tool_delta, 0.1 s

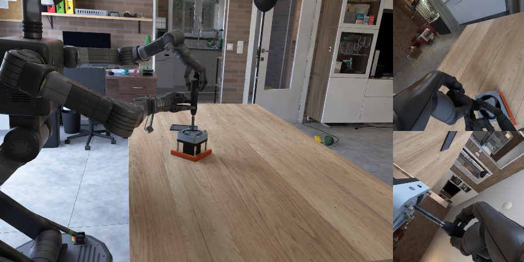R -1 324 1343, 100 -1 -5, 5 -2 100, 22, tips 14 27 124, 23 64 125, 3 64 125, -10 43 56, -22 42 51. L 6 243 1340, 1 100 2, -95 1 30, 25, tips 16 -25 124, 26 -64 125, 7 -67 125, -10 -43 56, -22 -42 51. Base. Camera 536, 2 31 95, 100 -5 0

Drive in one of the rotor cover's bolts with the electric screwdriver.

R501501500500500500485t508543479i498479492m502479490r500500500l501499501 L500500503500500500485t505459481i495521492m498522490r500500500l500500500 B500500500
